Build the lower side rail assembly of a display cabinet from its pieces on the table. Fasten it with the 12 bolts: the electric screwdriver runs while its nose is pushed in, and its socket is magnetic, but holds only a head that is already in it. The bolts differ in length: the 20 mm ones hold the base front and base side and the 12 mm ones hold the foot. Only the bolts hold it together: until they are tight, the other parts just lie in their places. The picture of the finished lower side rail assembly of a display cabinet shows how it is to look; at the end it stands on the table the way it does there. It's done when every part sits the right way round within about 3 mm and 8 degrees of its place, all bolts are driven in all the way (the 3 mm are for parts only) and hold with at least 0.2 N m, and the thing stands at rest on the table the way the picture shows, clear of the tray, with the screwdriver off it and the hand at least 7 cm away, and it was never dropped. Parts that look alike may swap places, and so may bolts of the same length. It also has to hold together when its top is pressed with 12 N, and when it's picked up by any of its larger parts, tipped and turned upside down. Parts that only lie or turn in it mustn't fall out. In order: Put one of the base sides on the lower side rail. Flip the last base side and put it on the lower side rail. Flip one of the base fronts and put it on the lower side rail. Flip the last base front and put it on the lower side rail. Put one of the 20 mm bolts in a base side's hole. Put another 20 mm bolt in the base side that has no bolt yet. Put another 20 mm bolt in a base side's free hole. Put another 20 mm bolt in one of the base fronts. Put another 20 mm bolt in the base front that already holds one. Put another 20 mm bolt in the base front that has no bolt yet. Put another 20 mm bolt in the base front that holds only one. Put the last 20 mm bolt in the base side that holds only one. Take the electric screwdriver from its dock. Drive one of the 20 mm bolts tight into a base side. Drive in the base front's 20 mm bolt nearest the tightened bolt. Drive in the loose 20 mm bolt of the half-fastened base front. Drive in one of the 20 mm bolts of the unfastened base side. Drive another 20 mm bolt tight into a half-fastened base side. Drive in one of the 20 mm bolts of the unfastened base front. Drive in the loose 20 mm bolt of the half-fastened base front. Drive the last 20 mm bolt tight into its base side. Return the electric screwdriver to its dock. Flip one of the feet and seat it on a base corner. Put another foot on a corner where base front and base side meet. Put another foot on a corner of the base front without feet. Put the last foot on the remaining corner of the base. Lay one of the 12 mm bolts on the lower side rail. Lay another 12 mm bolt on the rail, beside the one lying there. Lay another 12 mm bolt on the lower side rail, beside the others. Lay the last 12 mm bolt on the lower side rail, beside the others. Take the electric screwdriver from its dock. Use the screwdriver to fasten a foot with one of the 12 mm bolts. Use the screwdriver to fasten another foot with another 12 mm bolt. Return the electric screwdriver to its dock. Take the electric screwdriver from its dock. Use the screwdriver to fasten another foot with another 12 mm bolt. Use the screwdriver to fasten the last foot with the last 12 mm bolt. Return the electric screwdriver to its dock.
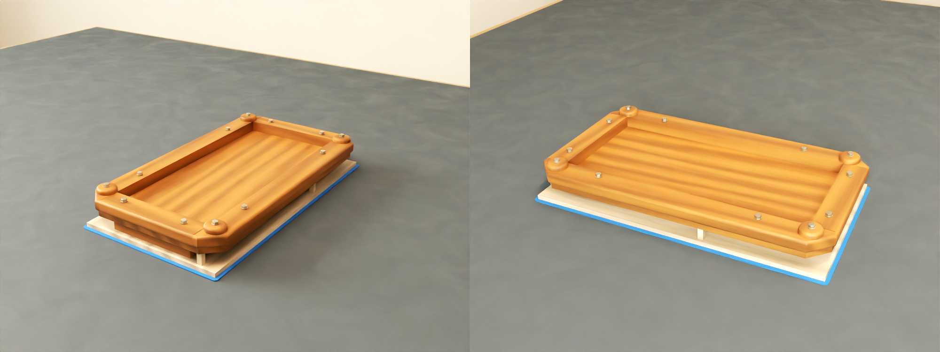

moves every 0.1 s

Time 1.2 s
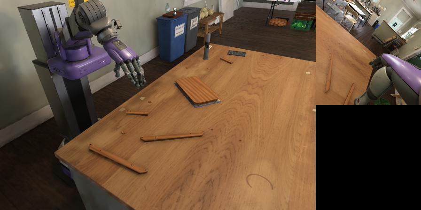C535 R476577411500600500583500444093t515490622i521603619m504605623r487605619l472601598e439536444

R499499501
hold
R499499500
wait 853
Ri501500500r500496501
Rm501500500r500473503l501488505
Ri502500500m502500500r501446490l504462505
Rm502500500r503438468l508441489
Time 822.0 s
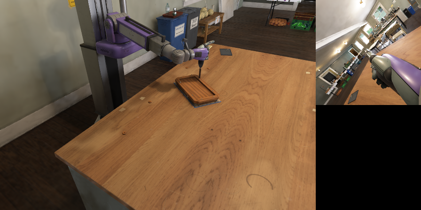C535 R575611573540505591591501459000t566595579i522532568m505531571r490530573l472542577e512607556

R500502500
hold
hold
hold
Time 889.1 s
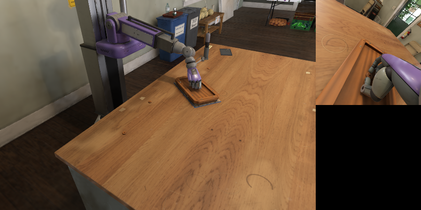C535 R560664535507600505519503402000t518533603i518563603m507533578r492529571l484530561e527608573

Rt500507498i501494499m500499496r500499496
Rt500507497m500499496r500499496l500500498
Rt500508496i501493498m500500496r500500496l500500498
Rm500500497
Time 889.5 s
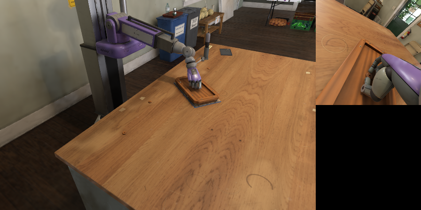C535 R560664535507600505519503402000t518533604i519563603m507532572r492528566l483531557e527608573

Rm500500497r500500497
Rt501508496m500500498r500500497
hold
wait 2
R499502500
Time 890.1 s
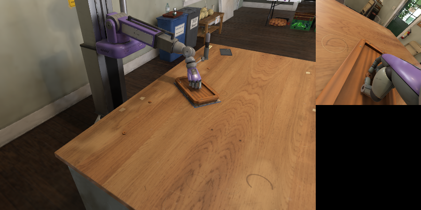C535 R560664535507600505519503402000t518533604i518563603m507532570r492528564l483531556e527608573

R499501500
R499499500
R499497500
R502490498
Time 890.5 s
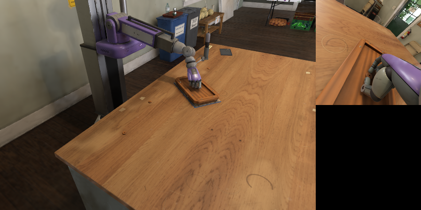C535 R560663535506600505519504402000t518533604i518563604m507532570r492528564l483531556e527608573

R506481494
R515476485
R524476475
R531481468500500501500
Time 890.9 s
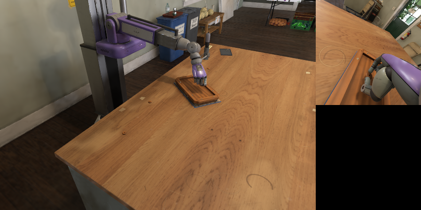C535 R567654528506600505519504402000t518533604i518563604m507532570r492528564l483531556e533601568

R533487467
R534495466
R533502466
R528507471t500508496
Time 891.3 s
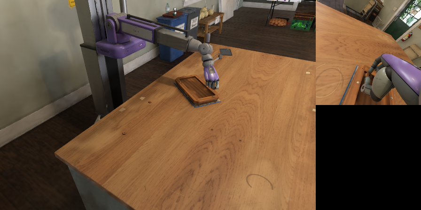C535 R581653514505600505519504402000t518533604i518563604m507532570r492528564l483531556e548599554

R521509479
R511511488
R504512495
R501508499
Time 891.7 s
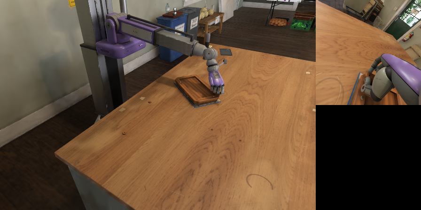C535 R586658510505600505519504402000t518533604i518563604m507532570r492528564l483531556e554604548

hold
hold
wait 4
R498500500
R498501500
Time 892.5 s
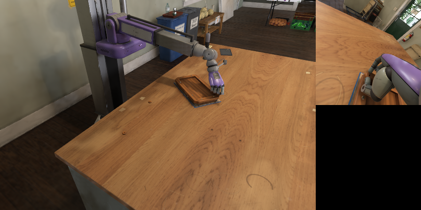C535 R586659510505600505519504402000t518533604i518563604m507532570r492528564l483531556e554605548

R498503500499499499500
R498503500
R498502500
R499501500
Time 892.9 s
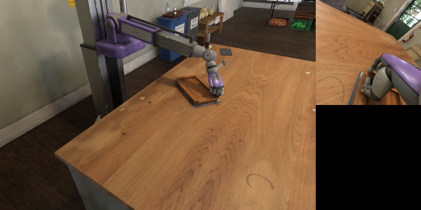C535 R586660510506600504520503402000t517533604i518563604m507532570r492528564l483531556e553606549

R499501500t501505498i501495498
Rt500502499i500499499r500500499
Rt500499500i500501500r500500501
Rr499500500
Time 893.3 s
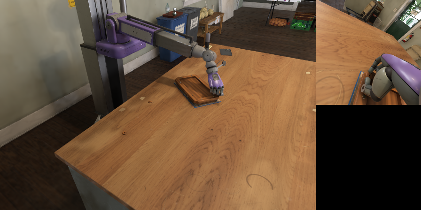C535 R586661510506600504520503402000t518533604i518563603m507532570r492528564l483531556e553606549

Rt500499500i500502501r500500499
Rt500498500r500500499
Rt500497500i499503501
Ri499504501
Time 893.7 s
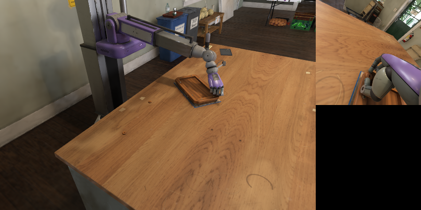C535 R586661510506600504520503402003t518531604i518565604m507532570r492528565l484531557e553606549

hold
Ri499503501
Rt500498500i499504501
Ri499505501
R499499500t500498500m500500501r500500501
R499498500t500497500i499505501m500501508r499501505l499500506
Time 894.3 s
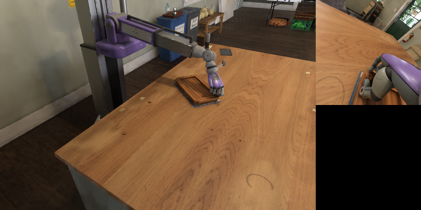C535 R586660510506600504520503402009t518527604i517570604m507532570r492528565l484531557e553606549

R499497500i499505501m500502509l500499507
R499494500m499503510r499503507l499501509
R499492500i500498500m499503509r500502507l500501505
R499490500m500502507r500501507
